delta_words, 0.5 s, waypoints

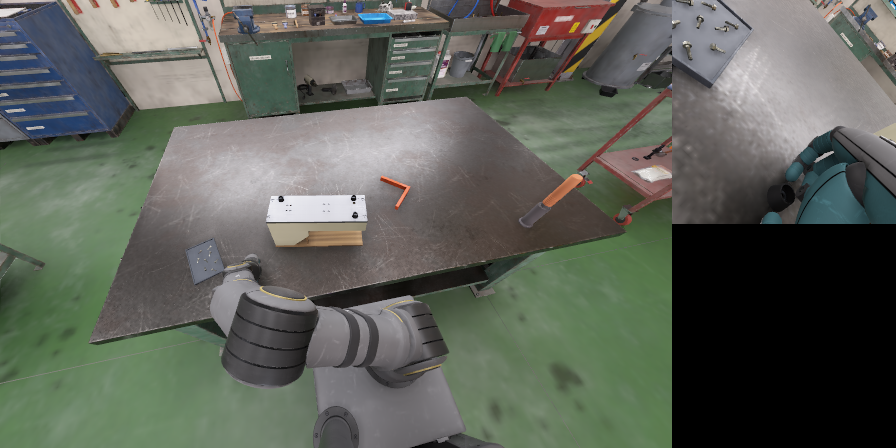R -259 687 308, 1 100 0, -20 1 98, 19, tips 13 18 90, 14 62 91, 5 36 62. Base. Camera 1445, 0 80 59, 100 0 0

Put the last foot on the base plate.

R right 1 up 1 tipaway 0 close 7t501505499i500495499m500500495 B500500500
